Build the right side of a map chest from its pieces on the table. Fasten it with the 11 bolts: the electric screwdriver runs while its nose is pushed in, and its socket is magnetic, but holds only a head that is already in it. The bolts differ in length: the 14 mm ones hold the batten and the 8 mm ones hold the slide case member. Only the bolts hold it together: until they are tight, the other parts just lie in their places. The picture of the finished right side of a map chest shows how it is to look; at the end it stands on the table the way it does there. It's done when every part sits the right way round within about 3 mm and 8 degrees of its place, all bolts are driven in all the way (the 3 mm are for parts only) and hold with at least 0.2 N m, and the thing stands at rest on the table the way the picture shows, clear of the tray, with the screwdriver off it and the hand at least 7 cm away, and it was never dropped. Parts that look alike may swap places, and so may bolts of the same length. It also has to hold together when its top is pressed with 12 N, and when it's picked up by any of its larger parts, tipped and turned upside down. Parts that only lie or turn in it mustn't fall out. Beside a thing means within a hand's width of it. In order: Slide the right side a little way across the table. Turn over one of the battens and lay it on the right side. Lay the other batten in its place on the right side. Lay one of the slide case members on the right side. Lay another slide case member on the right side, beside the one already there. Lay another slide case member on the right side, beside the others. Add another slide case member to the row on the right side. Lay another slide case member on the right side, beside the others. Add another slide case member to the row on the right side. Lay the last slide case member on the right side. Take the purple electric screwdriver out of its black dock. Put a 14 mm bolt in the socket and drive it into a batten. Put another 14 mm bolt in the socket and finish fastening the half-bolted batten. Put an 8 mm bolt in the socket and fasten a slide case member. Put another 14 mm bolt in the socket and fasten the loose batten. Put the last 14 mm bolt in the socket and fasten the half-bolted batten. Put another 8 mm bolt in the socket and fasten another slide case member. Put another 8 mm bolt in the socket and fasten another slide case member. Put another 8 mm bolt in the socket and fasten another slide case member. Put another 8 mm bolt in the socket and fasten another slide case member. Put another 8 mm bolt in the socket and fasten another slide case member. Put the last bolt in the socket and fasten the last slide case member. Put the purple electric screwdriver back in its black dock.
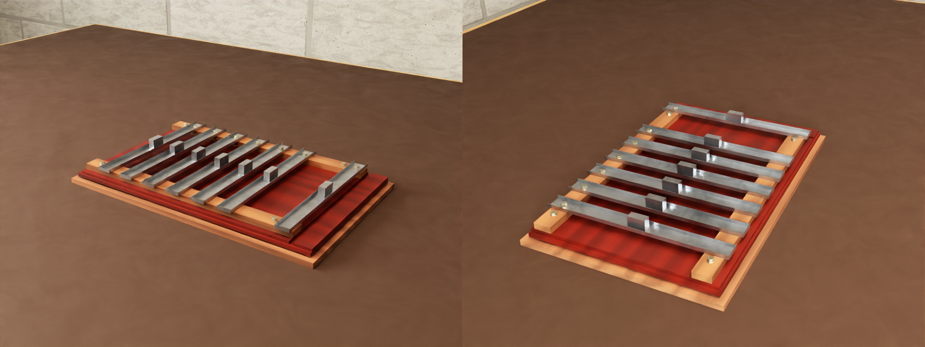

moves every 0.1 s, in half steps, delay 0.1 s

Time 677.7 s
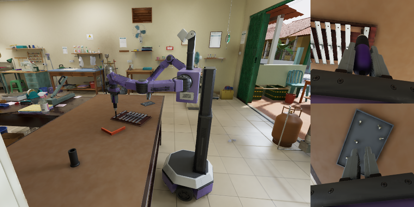C519 R477633672490594467405500530014e541521682 L411604560499600501415499552030e476557507

hold
hold
L500504500
L499498502
L499496502501496498500e499504504
L499496502500492500500
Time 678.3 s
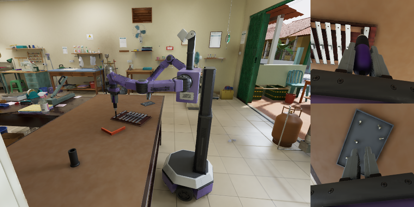C519 R477633672490594467405500530014e541521682 L411604560499600501415499553030e476557507

L500498500500492500500
L502496501
L502492501500500500500
L501490498500502500500
L501490498500504500500
